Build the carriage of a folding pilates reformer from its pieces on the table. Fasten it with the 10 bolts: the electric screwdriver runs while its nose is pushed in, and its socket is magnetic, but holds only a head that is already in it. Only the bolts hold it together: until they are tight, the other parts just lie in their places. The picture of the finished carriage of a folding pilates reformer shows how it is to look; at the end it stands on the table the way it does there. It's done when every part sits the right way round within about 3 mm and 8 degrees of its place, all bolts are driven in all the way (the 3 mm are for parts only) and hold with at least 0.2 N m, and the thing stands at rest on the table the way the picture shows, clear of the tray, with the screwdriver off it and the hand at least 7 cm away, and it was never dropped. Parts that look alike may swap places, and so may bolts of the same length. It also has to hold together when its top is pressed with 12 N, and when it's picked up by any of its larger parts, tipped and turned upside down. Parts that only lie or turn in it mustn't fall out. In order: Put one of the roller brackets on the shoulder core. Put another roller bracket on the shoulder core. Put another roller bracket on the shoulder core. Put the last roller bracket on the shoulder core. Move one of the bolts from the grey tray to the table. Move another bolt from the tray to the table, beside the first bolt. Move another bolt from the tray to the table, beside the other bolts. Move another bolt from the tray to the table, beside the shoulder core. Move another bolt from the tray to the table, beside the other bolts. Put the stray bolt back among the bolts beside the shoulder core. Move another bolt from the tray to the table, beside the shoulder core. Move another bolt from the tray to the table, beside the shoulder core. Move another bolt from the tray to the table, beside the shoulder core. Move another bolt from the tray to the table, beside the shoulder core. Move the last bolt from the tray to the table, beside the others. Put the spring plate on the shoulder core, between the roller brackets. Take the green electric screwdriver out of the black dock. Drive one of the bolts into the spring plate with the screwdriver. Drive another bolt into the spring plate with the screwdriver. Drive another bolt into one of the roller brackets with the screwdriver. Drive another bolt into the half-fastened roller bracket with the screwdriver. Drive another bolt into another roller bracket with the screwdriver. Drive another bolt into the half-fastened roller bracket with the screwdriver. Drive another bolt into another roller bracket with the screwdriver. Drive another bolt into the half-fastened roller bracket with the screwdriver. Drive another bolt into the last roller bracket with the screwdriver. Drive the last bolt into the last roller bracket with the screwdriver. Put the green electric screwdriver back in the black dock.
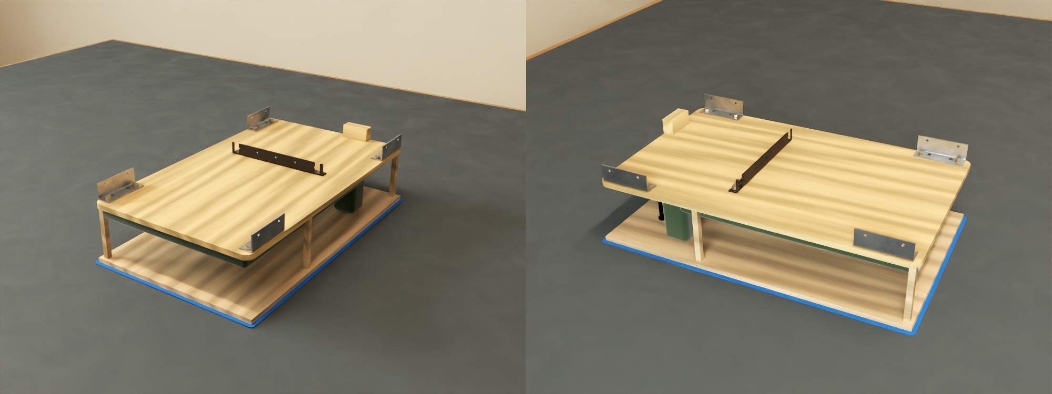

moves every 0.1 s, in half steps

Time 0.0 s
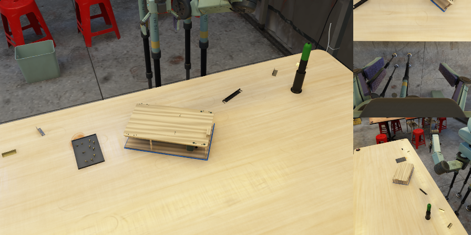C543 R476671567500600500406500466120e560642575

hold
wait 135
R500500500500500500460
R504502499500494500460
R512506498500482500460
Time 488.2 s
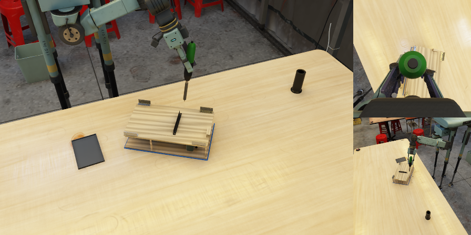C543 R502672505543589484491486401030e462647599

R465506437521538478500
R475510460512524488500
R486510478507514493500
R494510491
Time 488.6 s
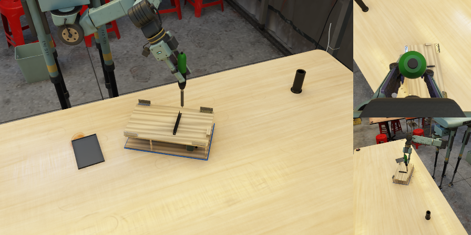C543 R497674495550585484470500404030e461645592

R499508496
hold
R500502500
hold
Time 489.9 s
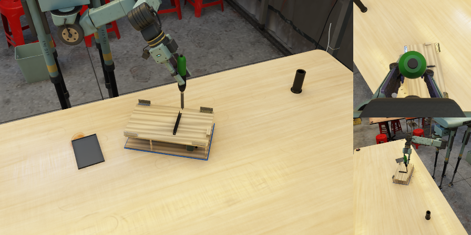C543 R497676495550585484470500405030e461646592

hold
hold
hold
hold
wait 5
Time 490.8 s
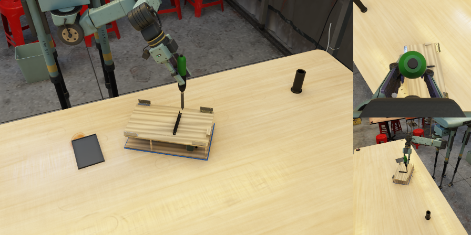C543 R497676495550585484470500405030e461646592

hold
hold
hold
hold
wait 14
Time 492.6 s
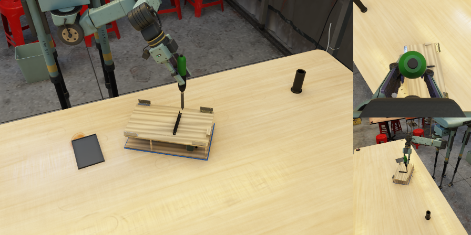C543 R497676495550585484470500405030e461646592

hold
hold
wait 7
R497500496
R497504494
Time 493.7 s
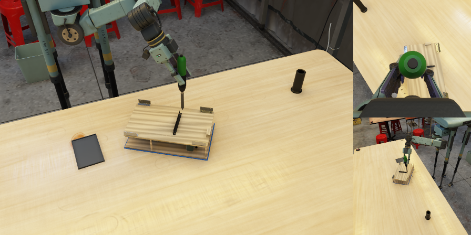C543 R497676495550585484470500405030e461646592

R497510492
R497512494
R495512495
R495510497
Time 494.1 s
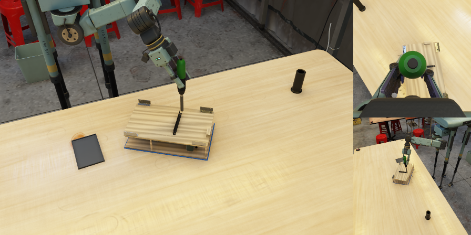C543 R496678493550585484470500405030e462647591

R496508499
R498504500500500502500
hold
R498500500
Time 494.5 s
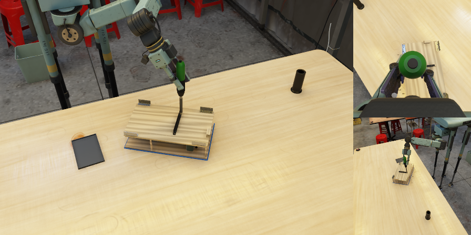C543 R496680493549585484470500405030e462647591

R498498500
hold
hold
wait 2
R498500500
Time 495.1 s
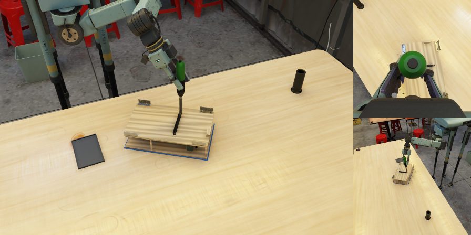C543 R495680493549585484470500405030e462647591

hold
R498504500
R498506500
R500506500
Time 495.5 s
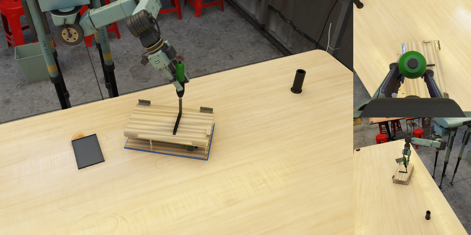C543 R495681493550585484470500405030e462648591

R500504500
R500504502
R500506502
R500498500
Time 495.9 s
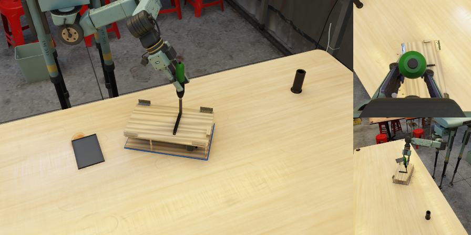C543 R495681493550585484470499405030e462648591

hold
hold
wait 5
R500498502
hold
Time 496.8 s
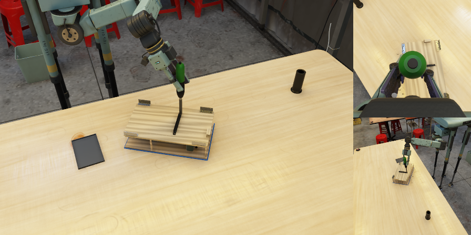C543 R495681493549585484470500405030e462648591

R500500500
R500504498
R500506500
R500510500
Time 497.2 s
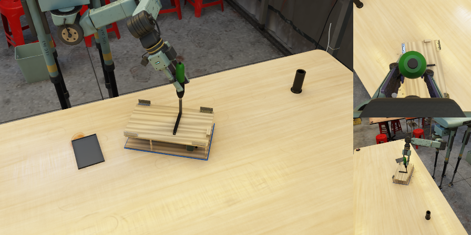C543 R495682493550585484470500405030e462648591

R502512500
hold
R500510500
R500510500
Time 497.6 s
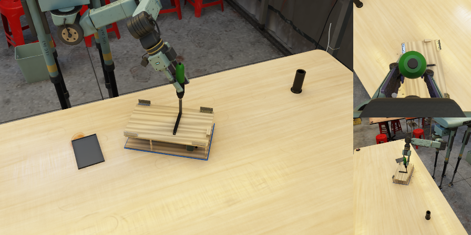C543 R495682493550585484470500405030e462648591

hold
R502510500
hold
hold
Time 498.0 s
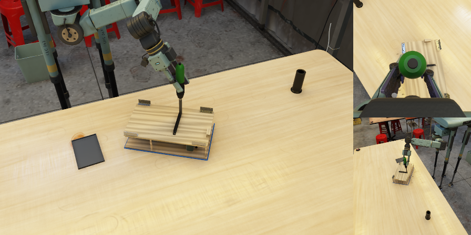C543 R495682493550585484470500405030e462648591

R502510500
hold
hold
R502512500
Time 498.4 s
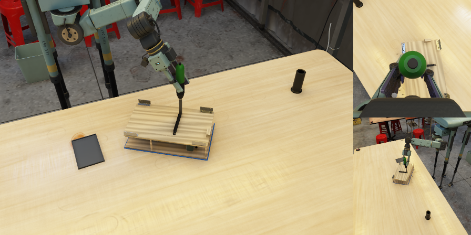C543 R495682493550585484470500405030e462648591

hold
hold
hold
hold
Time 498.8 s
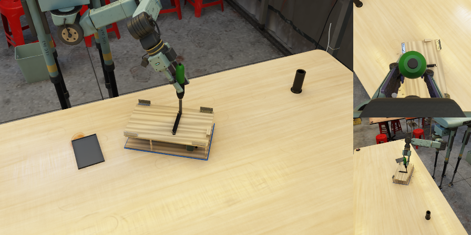C543 R495683493550585484470500405030e462648591

hold
hold
hold
R500510500
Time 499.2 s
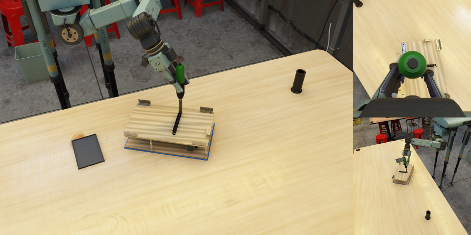C543 R495683493550585484470500405030e462648591

hold
hold
R502510500
hold
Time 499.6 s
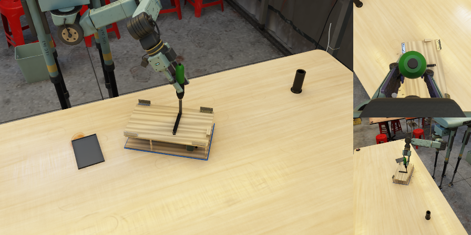C543 R495683493550585484470500405030e462648591

R504512499
hold
R502512500
hold
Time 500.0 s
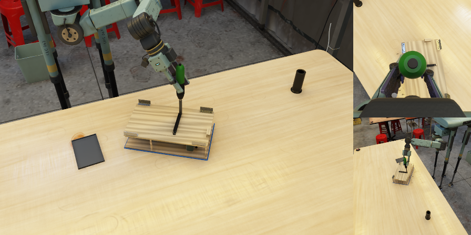C543 R495683493550585484470500405030e462649591

hold
hold
hold
hold
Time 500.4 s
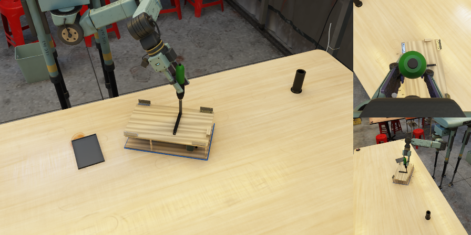C543 R495683493550585484470500405030e462649591

hold
hold
hold
hold
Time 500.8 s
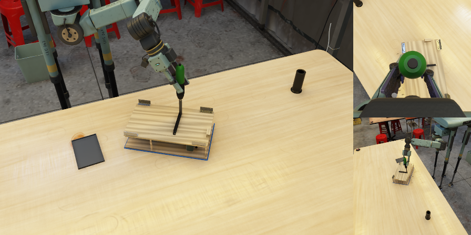C543 R495683493550585484470500405030e462649591

hold
hold
hold
hold
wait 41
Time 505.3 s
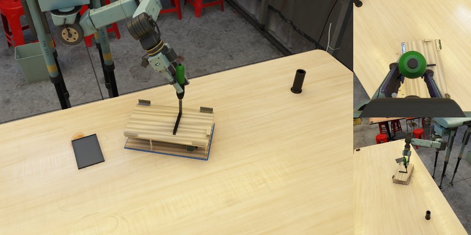C543 R495683493550585484470500405030e462649591

hold
hold
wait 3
R502506500
R502500500
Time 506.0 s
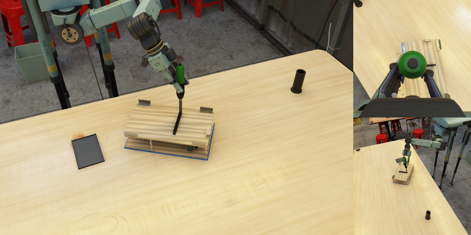C543 R495683493550585484470500405030e462649591

R500492500
R500482500
R500470502
R502458512496496501500
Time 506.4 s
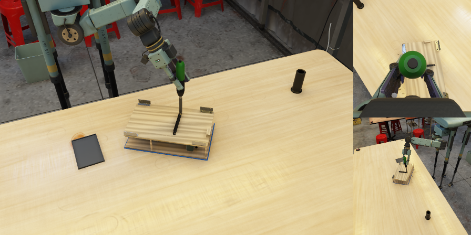C543 R495679493549586484470500405030e462647591

R506462521491490506500
R515470542484482513500
R523480561479472518500
R530492584474462525500
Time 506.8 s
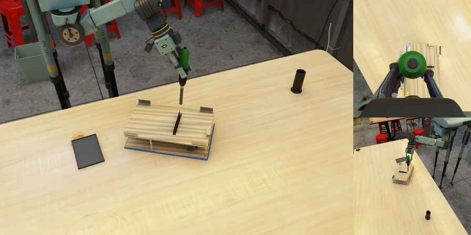C543 R499673503544588481486485402030e461647599

R530506594470454529500
R530512603469448534500
R525518601470446538500
R520536596472444541500
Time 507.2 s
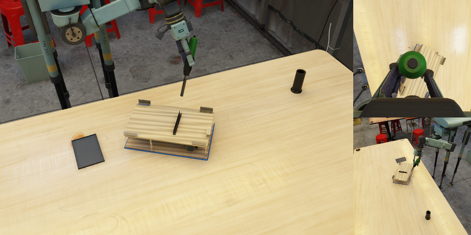C543 R504676524529592474528466410030e461654616

R513556587473442543500
R502574575475440545500e489576565
R495586564477438546500
R491596552482436548500
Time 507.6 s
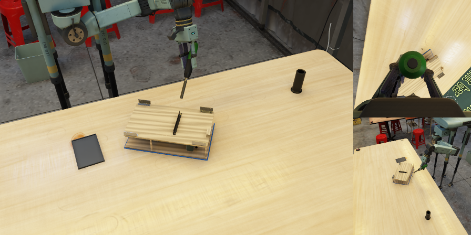C543 R505693539512593467572469439030e458670631

R491592540484440547500
R489584530487448545500
R490566522492460534500
R490546514496472523500
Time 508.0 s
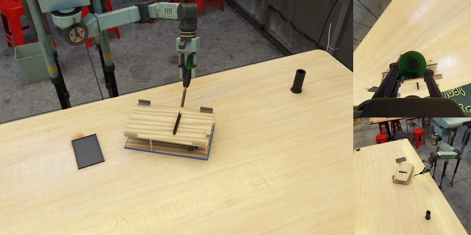C543 R503709544498592461595489470030e455682638

R491530508498484512500
R494516503
R498508500
hold
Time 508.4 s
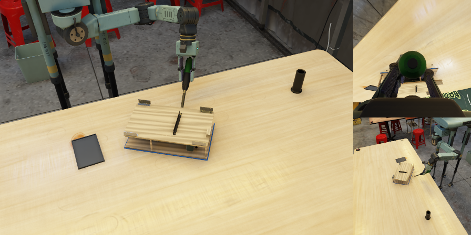C543 R502712545497592460596493475030e454685639

R500500500
hold
hold
R500498500500500502500
hold
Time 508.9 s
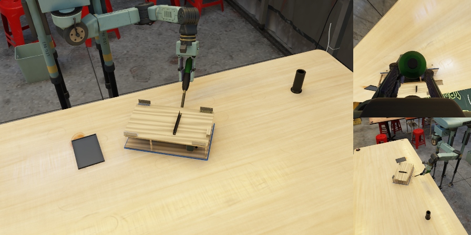C543 R502713545496592460596493474030e455685639

R500498500500500500500
hold
hold
R500498502
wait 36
R500498498
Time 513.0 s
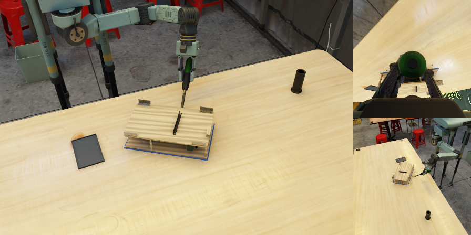C543 R502712545496592460596493474030e455685639

R498498498
R497500494
R496500490
R495502485
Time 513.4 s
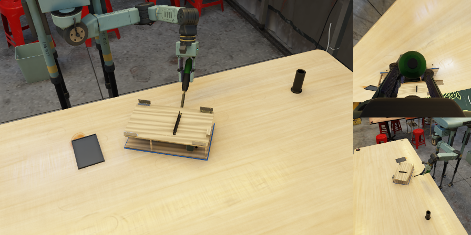C543 R501713544496592460596493474030e455685638

R495500485
R495500485
R496500487
R495500485
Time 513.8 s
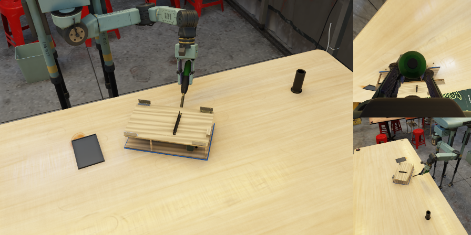C543 R500713541496592461596493475030e456685637

R497500482
R495500483
R496498487
R496498490499502496500
